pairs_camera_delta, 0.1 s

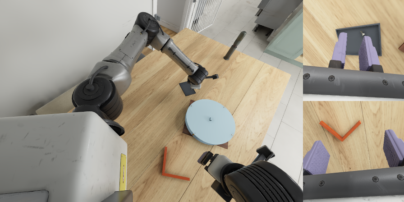R 199 212 347, 12 38 92, 70 62 -35, 94. L 281 -113 750, 28 8 96, -9 99 -6, 24. Base. Camera 680, 0 -50 -87

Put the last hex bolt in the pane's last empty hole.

R: position x=+0 y=+0 z=+0 | L: position x=-2 y=+1 z=+1 rotation rx=+7.3 ry=+2.6 rz=+13.3 | base forward=+0 left=+0 turn_left=+0.0
